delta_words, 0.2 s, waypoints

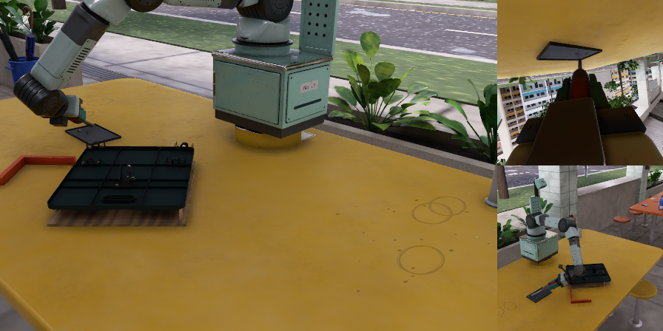R -451 397 1249, 2 49 87, -100 1 2, 35. Camera 479, 1 39 92, 100 -2 0

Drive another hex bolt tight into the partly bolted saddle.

R down 1 away 8 tipaway 0 close 10
